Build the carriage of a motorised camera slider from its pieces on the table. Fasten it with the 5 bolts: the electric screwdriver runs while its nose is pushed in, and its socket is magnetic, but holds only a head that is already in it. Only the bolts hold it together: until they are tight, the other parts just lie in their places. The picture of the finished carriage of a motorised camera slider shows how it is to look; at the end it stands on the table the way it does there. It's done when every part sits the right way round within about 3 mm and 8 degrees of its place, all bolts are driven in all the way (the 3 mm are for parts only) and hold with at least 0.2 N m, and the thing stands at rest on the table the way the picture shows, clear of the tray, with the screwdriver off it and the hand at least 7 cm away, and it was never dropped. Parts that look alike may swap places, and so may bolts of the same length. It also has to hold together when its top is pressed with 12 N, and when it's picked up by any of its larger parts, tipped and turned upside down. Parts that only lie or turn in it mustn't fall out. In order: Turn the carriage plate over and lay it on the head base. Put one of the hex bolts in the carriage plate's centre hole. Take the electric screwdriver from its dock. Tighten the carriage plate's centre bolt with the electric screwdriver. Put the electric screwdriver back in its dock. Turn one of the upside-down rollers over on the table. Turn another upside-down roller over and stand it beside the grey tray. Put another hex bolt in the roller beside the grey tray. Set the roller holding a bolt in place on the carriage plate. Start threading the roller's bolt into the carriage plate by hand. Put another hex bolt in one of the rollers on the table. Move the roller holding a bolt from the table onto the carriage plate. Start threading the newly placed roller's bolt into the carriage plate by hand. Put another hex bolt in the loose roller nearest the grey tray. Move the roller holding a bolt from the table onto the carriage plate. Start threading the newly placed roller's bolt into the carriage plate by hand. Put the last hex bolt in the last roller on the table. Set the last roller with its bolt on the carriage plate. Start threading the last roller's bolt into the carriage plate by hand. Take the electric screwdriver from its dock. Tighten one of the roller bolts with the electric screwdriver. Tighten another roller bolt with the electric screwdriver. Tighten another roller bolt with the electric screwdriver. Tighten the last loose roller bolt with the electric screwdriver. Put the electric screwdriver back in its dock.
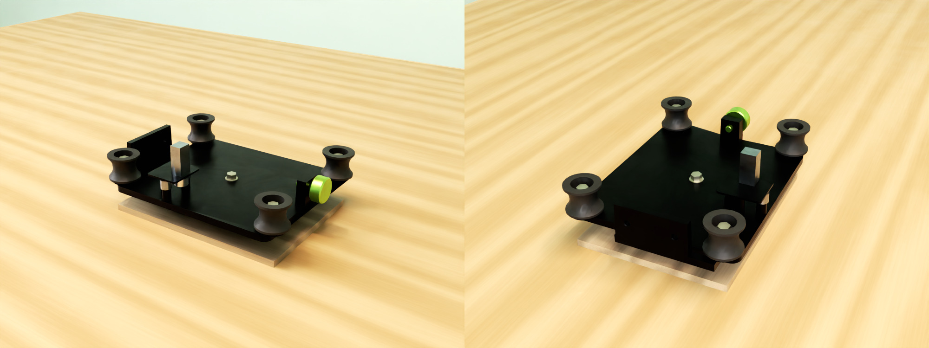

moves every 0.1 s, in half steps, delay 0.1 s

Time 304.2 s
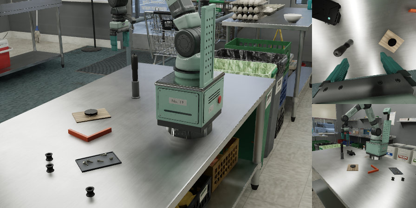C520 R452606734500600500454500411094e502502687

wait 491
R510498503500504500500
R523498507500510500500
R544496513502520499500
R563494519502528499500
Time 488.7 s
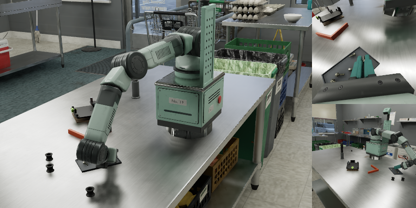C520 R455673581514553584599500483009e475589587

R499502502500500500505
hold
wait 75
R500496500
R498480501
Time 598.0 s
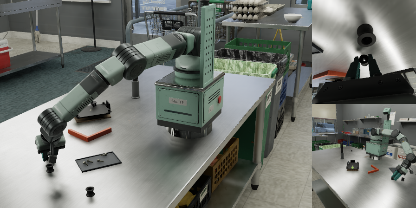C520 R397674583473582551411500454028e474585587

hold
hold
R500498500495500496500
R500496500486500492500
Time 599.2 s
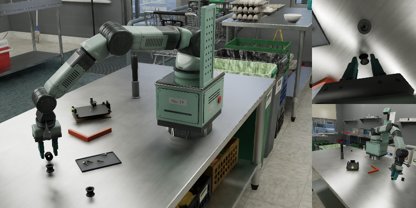C520 R396672584496600508411500454038e460566606

R499500502464500481500
R499498502464500481500
R500498500464500481500
R500498500464500481500
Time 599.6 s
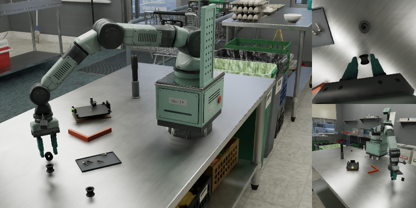C520 R397672584509598483411500454038e452566620

R500500500464500481500
R500502500464500481500
R500500500464500481500
R500500500464500481500
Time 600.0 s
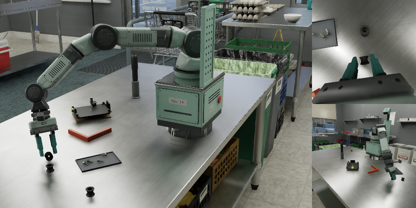C520 R396672584521589460411500453038e446574633

R500500500464500481500
R500500500464500481500
R500500500466500481500
R500500500466500481500
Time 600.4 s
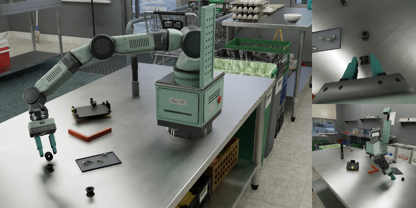C520 R396672584532572439412500453038e444588642

R500500500469500484500
R499500502477502487500
R500500500486500492500
hold
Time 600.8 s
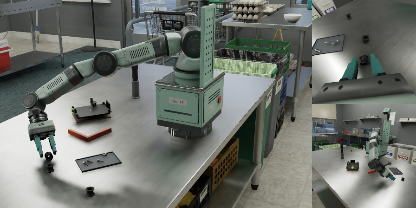C520 R396672584538558428411500454038e447605643

R502502499498500499500
hold
hold
hold
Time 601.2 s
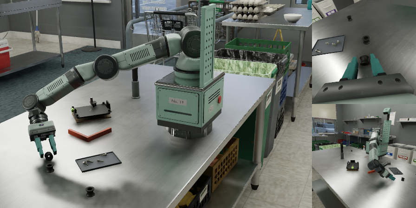C520 R396672584538557427411500454038e447605643

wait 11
R498502499
R498506499
R500510500
hold
hold
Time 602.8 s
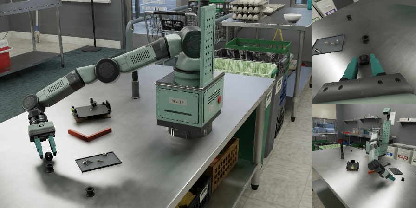C520 R396673584538558427411500454038e449610641

hold
R500500500500500500495
hold
R500500500500500500495
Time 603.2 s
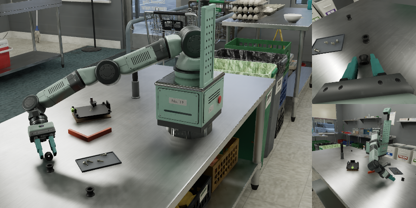C520 R396673584538557427411500454033e449610641

hold
R500500500500500500495
hold
hold
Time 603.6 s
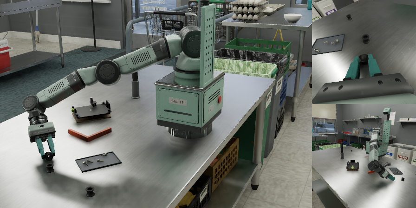C520 R396673584538557427411500454027e449610641

hold
R500500500500500500495
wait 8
R498498499502500501500
R498496499509500505500
R500492500516500509500
R499488502525500514500
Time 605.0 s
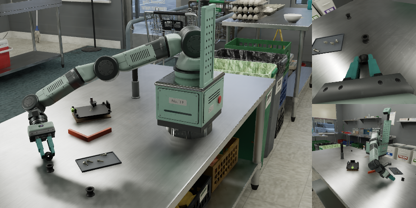C520 R396672584536562431411500454027e446600643

R500492500531500516500
R500492500534500519500
R502498501535500517500
R500498500535500517500
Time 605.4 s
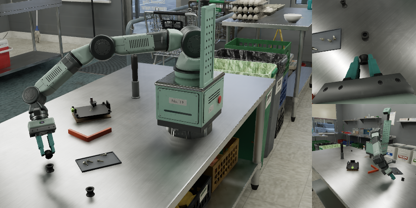C520 R396671584528580447411500454027e445581639

R501502498535500517500
R498500499534500519500
R500502500534500519500
R500500500534498519500
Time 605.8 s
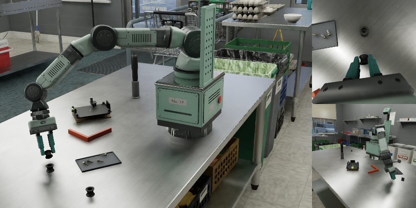C520 R396671584517593468411500454027e448570629

R502500499535498517500
R500500500533500516500
R500500500532500518500
R502502501534500519500
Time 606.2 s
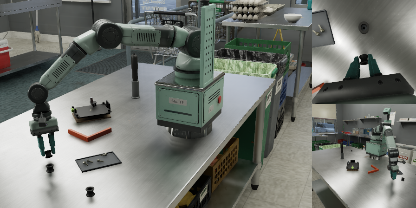C520 R396671584505599491411501454027e454566616

R500502500534500519500
R501502498535500517500
R500500500535500517500
R499500502535500517500
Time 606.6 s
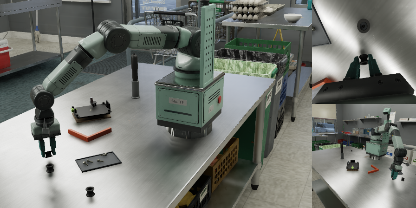C520 R396672584493599515411501454027e462567603

R499502502534500519500
R500504500532500518500
R502506499532500518500
R500508500531500516500
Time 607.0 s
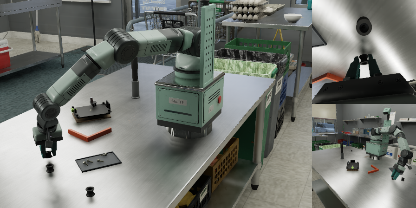C520 R396672584482591537411501454027e469575592

R500510500527498514500
R499512502520500510500
R500510500514500508500
hold
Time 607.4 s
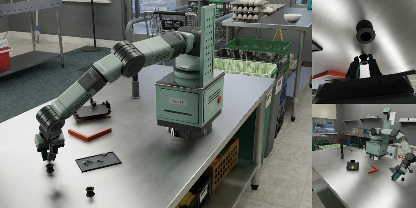C520 R396674584475582551411501454027e473584589

hold
hold
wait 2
R500500500500500500514
R500500500500500500513
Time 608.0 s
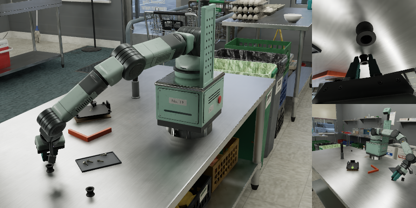C520 R396674584474582551411500454027e473585588

hold
hold
R500496500
R502484499
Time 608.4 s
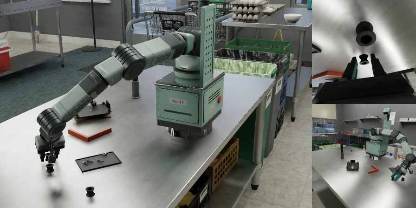C520 R396674584474582551411500454040e473585588

R502470499
R500464500
R499472502
R501484502
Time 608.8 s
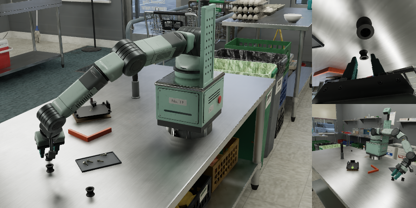C520 R396669584474582551411500454040e474579587

R502494501
hold
hold
hold
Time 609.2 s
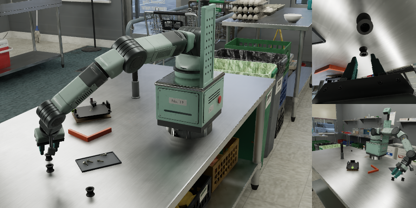C520 R396667584474582551411500454040e474578587

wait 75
R500500500500500500508
R504500493497500497500
R512498483490498493500
R522496469480496490500
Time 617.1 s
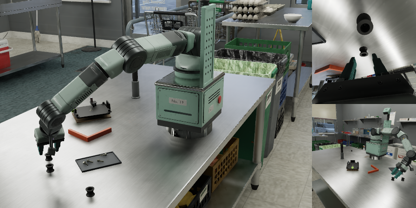C520 R397667583475583550411501454048e474577587

R534494458473496486500
R542492450468496482500
R543490448466494481500
R543490446466494479500
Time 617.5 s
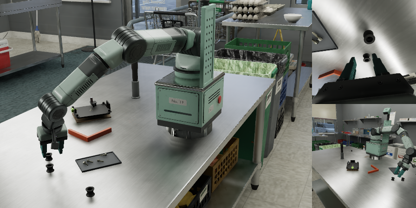C520 R404666575483593532413501451048e474565590

R544492444466494479500
R543492446465494479500
R543494448465494479500
R542494450467496478500
